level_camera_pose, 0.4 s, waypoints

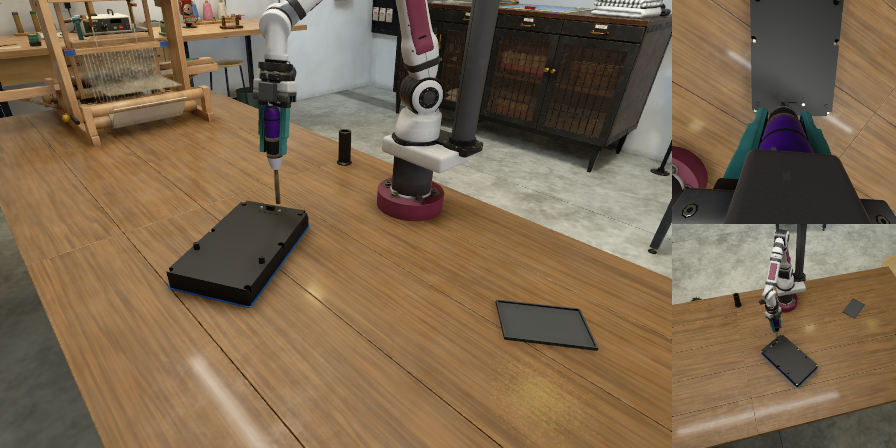R -131 337 873, -7 98 -19, -93 0 36, 35. Camera 538, 1 52 86, 100 -1 0
R467584468493598481407500536035

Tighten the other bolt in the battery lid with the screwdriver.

R458577472491598481409500542000
